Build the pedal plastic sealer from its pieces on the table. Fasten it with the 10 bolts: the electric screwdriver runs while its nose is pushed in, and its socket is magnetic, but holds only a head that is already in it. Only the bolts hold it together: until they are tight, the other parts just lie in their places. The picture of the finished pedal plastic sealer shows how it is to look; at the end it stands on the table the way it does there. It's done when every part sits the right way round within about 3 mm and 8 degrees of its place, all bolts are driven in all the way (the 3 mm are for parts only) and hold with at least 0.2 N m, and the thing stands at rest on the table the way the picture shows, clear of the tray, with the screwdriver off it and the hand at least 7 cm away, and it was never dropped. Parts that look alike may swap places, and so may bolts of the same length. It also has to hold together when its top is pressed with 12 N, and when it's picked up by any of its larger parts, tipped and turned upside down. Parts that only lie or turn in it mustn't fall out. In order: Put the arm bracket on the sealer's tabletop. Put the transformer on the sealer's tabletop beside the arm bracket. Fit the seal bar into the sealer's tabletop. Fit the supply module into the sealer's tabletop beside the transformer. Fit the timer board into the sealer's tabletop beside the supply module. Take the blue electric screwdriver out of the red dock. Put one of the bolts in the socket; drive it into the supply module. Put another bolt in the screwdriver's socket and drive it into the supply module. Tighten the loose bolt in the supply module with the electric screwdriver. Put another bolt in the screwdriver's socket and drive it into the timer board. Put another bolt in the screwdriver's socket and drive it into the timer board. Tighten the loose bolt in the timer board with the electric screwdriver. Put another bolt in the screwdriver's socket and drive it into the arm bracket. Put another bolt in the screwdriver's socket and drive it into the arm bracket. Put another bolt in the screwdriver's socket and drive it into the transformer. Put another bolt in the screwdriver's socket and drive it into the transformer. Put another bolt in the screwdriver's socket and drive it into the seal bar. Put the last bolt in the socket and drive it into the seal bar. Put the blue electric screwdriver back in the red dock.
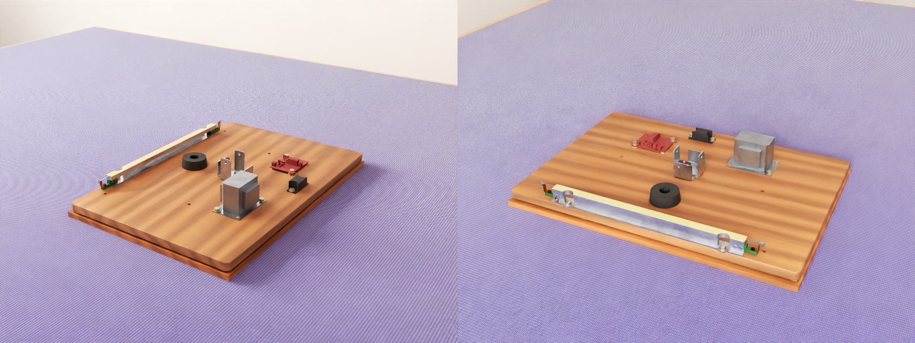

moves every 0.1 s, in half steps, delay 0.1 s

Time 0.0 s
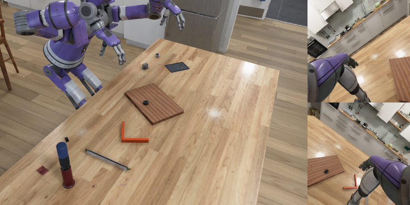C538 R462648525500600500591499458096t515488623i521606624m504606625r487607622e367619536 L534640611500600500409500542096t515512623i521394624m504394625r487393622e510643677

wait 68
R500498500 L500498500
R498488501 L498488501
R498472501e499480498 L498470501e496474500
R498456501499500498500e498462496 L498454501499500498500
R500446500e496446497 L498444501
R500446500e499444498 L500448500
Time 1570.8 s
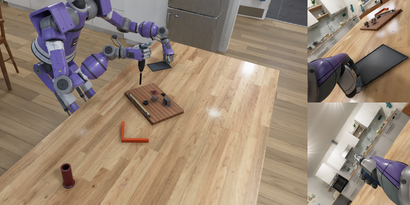C538 R508657574583492555554494416000t565595580i521537577m505534574r489532572e399700537 L539736674503600494456507589001t518465606i518441608m506457574r490460566e459688718

L501506502
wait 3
Lt499501501
hold
hold
Li500501500
L500504500t499496500i500505500
hold
Li501505500
Li501505500
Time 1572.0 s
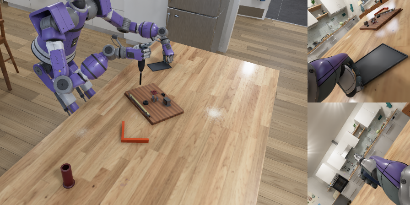C538 R508657574583492555554494416000t565595580i521537577m505534574r489532572e399700537 L539736674503600494456507589000t518462606i519445608m506457574r490460566e459688718

Lt499502500i500501499
Lt500499499i500503498m500500498r500500498
Lt500498499i500503498m500500497r500500497
L500500500t500498500m500500497r500500497
Lm500500497r500500497
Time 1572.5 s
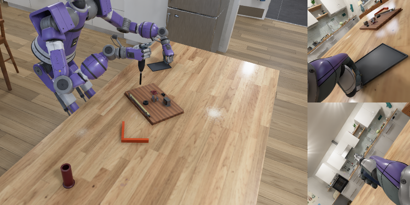C538 R508657574583492555554494416000t565595580i521537577m505534574r489532572e399700537 L539736674503600494456507589000t518461605i519448607m507456572r490460564e459688718

Lm500500497r500500497
Lm500500497
Lm500500497r500499498
hold
hold
Lr500499499
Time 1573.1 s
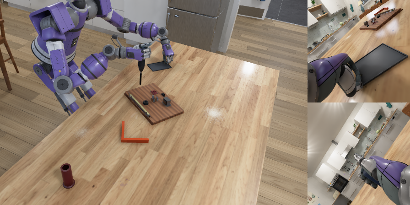C538 R508657574583492555554494416000t565595580i521537577m505534574r489532572e399700537 L539736674503600494456507589000t518461605i519448607m507456567r490458559e459688718

hold
L500502500
L500504500
hold
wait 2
L500504500
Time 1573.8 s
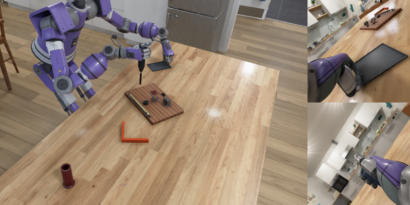C538 R508657574583492555554494416000t565595580i521537577m505534574r489532572e399700537 L539736674503600494456507589000t518461605i519448607m507456567r490458559e459688718

hold
hold
hold
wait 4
L500502500
L497500499
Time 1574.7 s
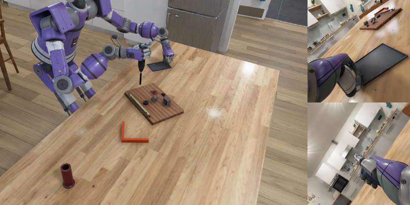C538 R508657574583492555554494416000t565595580i521537577m505534574r489532572e399700537 L539736674503600494456507589000t518461605i519448607m507456567r490458559e459688718

L494498496
L493496495500494500500
L493496495500484500500t500498499
L491498496500474500500
L490500494500470500500
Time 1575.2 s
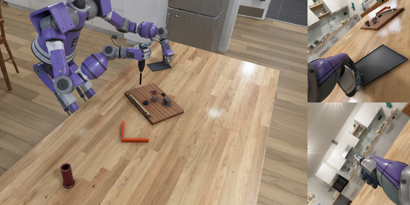C538 R508657574583492555554494416000t565595580i521537577m505534574r489532572e399700537 L538736673503600495449506586000t518461605i519449607m507456566r490458559e456689720

L489500492500468500500
L491500491499468498500
L492502493500466500500
L492502493500466500500
L492500493500466500500
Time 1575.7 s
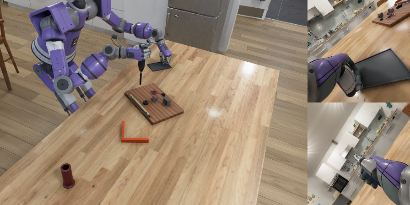C538 R508657574583492555554494416000t565595580i521537577m505534574r489532572e399700537 L536736671505600496426506567000t518460605i519449607m507456566r490458559e449692721

L492500493500468500500
L493500495500468500500
L493500495500468500500
L492500493500466500500
L491500496500466500500
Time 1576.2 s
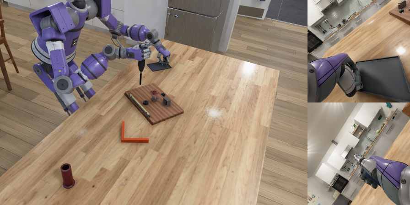C538 R508657574583492555554494416000t565595580i521537577m505534574r489532572e399700537 L534736669506600497410507543000t518460605i519449607m507456566r490458559e444697717

L494500496502468499500
L493500495502466499500
L494500492500466500500
L493500495500468500500
L494502496500468500500
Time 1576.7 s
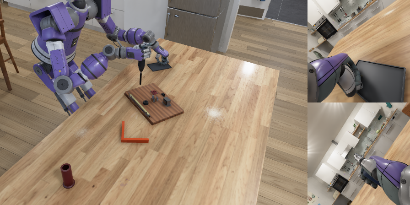C538 R508657574583492555554494416000t565595580i521537577m505534574r489532572e399700537 L532735668507600499401507514000t518460605i519449607m507456566r490458559e441704709

L493502495500466500500
L495500494501466502500
L495500494503468501500
L495500494502468499500
L493500495500468500500
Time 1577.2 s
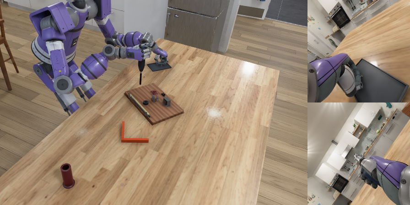C538 R508657574583492555554494416000t565595580i521537577m505534574r489532572e399700537 L530736667507600501401507485000t518460605i519449607m507456566r490458559e440710699

L493500495500466500500
L493500495500468500500
L493500495502468499500
L493500495503466501500
L495500494501466502500
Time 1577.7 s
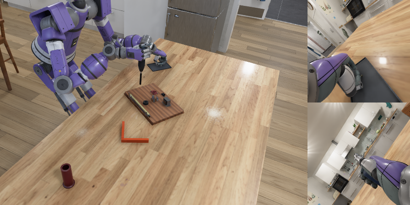C538 R508657574583492555554494416000t565595580i521537577m505534574r489532572e399700537 L529736666507600503410507457000t518460605i519449607m507456566r490458559e441713688

L495498494500468500500
L495500494500468500500
L495500494500466500500
L495502494501466502500
L493502495500466500500
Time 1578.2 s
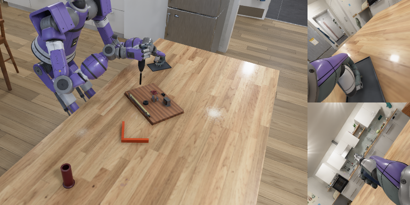C538 R508657574583492555554494416000t565595580i521537577m505534574r489532572e399700537 L527735664505600504427507432000t518460605i519449607m507456566r490458559e443714678

L493500495502468499500
L495500494502468499500
L495500494501468502500
L495500496501472502500t500501500i500499500m500500502r500501502
L496500497500478500500t500503501i499495501m500500505r500501505
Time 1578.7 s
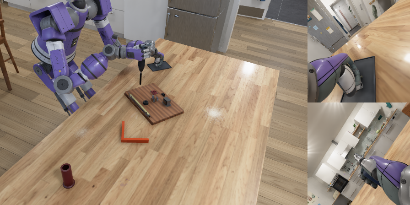C538 R508657574583492555554494416000t565595580i521537577m505534574r489532572e399700537 L525735663503600506450507414000t518460605i519449607m507456567r490458559e447713668

Lt500505501i499493501m500500504r500502507
L500502500500496500500i499494501r500501505
Lm499500502
L500500500
Lm500500502
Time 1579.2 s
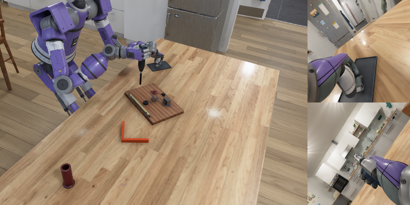C538 R508657574583492555554494416000t565595580i521537577m505534574r489532572e399700537 L525736663503600506457507410001t518465606i518441608m506457572r490460566e447712667

L500496500m500500502
L500488500
L500480500500504500500
L498478501500514500500
L497480504500528500500e492504533
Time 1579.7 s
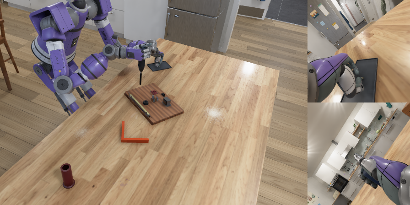C538 R508657574583492555554494416000t565595580i521537577m505534574r489532572e399700537 L525732663503600506453507412002t517466606i518441608m506457574r490460566e448712668

L498484505500542500500
L501486506500552500500
L501488506500558500500
L501488506500558500500
L501488506500556500500
